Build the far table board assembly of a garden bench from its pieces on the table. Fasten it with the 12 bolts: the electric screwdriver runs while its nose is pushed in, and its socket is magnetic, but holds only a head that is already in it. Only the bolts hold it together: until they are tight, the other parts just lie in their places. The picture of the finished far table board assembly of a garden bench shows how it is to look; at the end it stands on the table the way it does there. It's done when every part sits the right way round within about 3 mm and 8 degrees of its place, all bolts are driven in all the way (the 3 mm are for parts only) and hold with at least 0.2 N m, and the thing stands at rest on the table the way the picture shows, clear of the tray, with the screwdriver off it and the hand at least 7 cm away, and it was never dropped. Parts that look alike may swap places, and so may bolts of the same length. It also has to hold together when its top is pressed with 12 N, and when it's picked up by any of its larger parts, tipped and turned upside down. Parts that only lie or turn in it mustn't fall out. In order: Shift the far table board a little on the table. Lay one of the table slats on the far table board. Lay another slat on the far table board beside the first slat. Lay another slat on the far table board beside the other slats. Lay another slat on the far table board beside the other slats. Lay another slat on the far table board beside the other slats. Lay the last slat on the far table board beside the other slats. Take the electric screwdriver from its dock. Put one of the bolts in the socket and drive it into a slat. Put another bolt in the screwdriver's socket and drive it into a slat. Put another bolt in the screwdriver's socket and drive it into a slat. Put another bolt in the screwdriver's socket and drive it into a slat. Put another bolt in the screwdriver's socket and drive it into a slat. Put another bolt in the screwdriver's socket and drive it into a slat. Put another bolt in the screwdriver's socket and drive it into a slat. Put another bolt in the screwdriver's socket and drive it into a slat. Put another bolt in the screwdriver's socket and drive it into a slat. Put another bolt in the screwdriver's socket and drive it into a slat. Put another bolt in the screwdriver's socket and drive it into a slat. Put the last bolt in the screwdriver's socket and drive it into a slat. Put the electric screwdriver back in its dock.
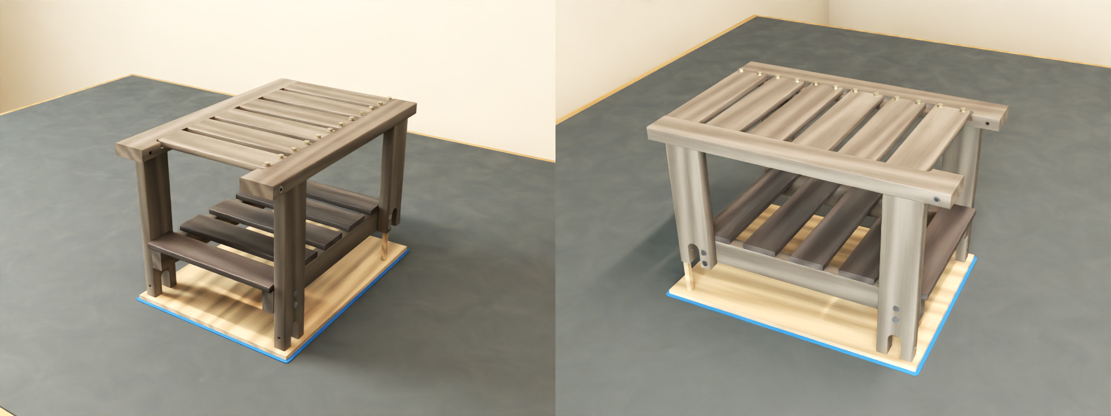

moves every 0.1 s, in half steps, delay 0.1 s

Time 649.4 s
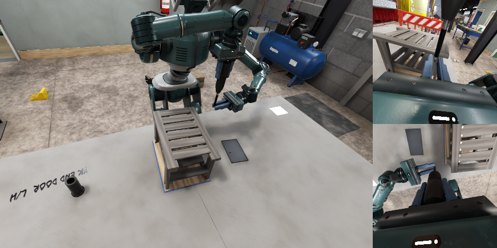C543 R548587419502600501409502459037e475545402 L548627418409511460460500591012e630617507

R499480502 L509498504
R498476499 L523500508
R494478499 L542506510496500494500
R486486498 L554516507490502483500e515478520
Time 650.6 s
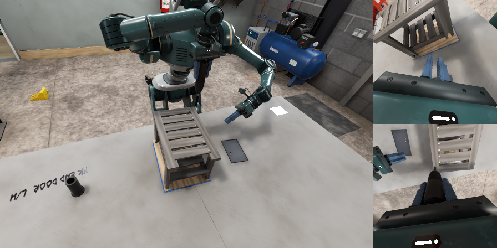C543 R523587414502600501409502459037e451549399 L567644409429563469513556582012e633608497

R486510498 L519548467481552439500e478478427
R496506500 L521548468483556440500
L522548466489558442500
L522546466494560445500
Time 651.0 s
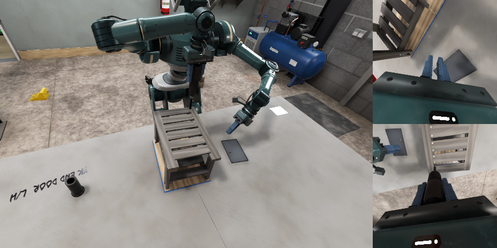C543 R519590413502600501409502459037e446550399 L571654401454587480567548556012e628604481

R500498500 L521544468500564447500
L520544470504564451500
L521550468506558457500
L520554470508548467500
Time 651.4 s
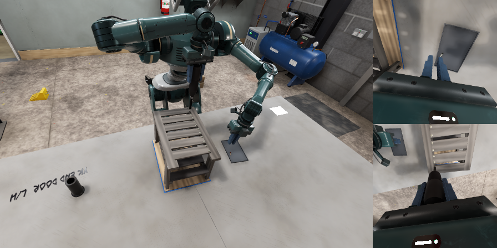C543 R519590413502600501409502459037e446550399 L575663393486599494598515514012e617600464

L512552477506526483500
L504546486501508494500
L501532494
L499512497
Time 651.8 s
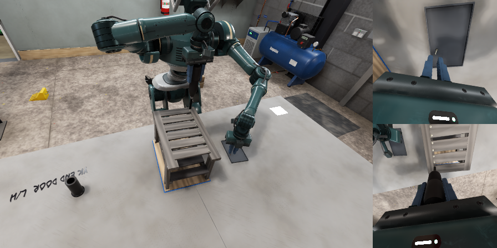C543 R519591413502600501409502459037e446551399 L577675388502600500600498491012e606602456

L499504502
hold
hold
hold
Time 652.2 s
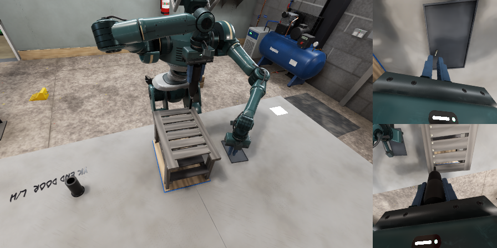C543 R519590413502600501409502459037e446551399 L577676388502600500600498491012e606603456

hold
L500500500
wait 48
R498500504
R499502508
R499504506
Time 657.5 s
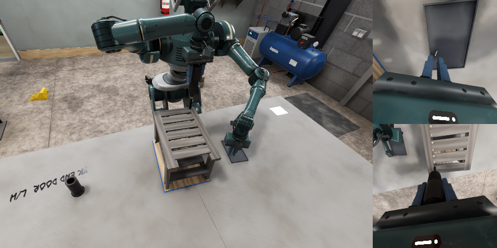C543 R519591413502600501409502459037e446551399 L577676387502600499600498492012e606603456

hold
R499502502
R499502502
R500502500
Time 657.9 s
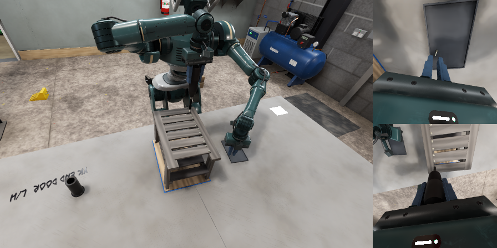C543 R519592414502600501409502459037e446551399 L577676387502600499600498492012e606603456

R500502500
hold
hold
R500498500
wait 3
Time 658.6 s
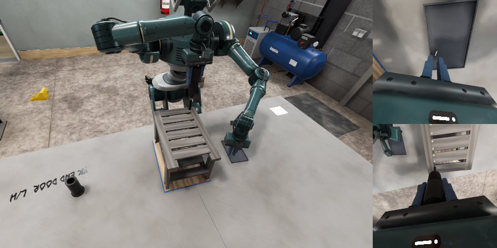C543 R519593414502600501409502459037e446551398 L577676387502600499600498492012e606603456

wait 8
R499500502
R499504502
R498508499
R500508500
R500508500
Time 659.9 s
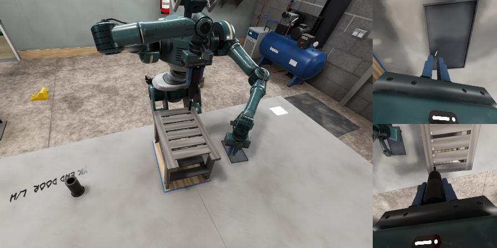C543 R518594414502600501409502459037e445552398 L577676388502600499600498492012e606603456

R500510500
hold
hold
hold
